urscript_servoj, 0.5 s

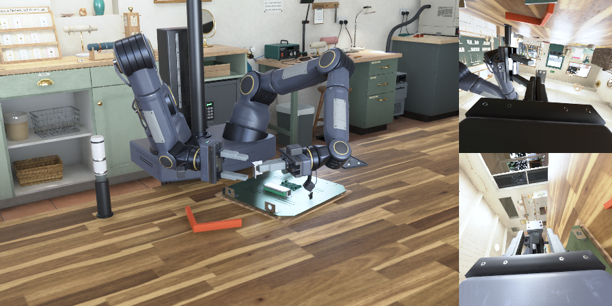R joints 18 48 -3 136 131 82 -106, 464 -132 155, 85 53 -4, -6 2 -100, 48. L joints 6 68 16 78 55 69 -132, 495 -92 156, -24 -97 -5, 97 -24 -6, 1. Torso joints 481. Base. Camera 1546 -836 614, -81 50 -31, 53 85 -2
servoj([0.3149, 0.8345, -0.0565, 2.3802, 2.2801, 1.4312, -1.8514]) # right
rq_move(145) # right
servoj([0.0994, 1.1907, 0.2802, 1.3673, 0.9677, 1.2039, -2.3020]) # left
rq_move(252) # left
set_torso([0.481])
set_base([0.000, 0.000, 0.0000])

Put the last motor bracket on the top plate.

servoj([0.2987, 0.5745, -0.1897, 2.4065, 2.0668, 1.1073, -1.6938]) # right
servoj([0.1234, 1.1496, 0.2469, 1.3474, 0.8931, 1.2648, -2.2863]) # left
rq_move(254) # left
